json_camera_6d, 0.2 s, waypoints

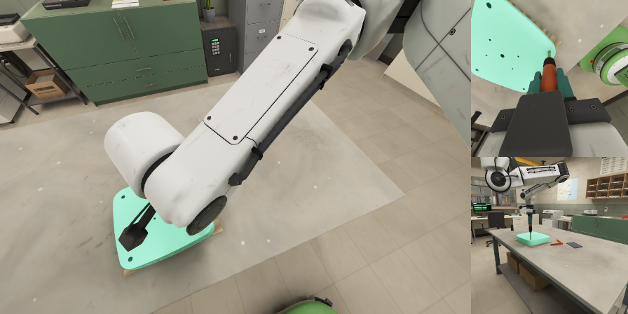R -96 122 370, -1 56 83, 94 29 -19, 30. Base. Head -20 56. Camera 1367, 0 -56 -83
{"arm": {"position": [-0.096, 0.122, 0.370], "rotation": [0.352, -0.772, 0.530, 0.936, 0.294, -0.194], "gripper": 0.030}, "base": [0.000, 0.000, 0.000], "head": [-0.347, 0.979]}

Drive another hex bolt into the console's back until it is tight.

{"arm": {"position": [-0.096, 0.123, 0.372], "rotation": [0.347, -0.774, 0.530, 0.938, 0.288, -0.194], "gripper": 0.001}, "base": [0.000, 0.000, 0.000], "head": [-0.335, 0.980]}
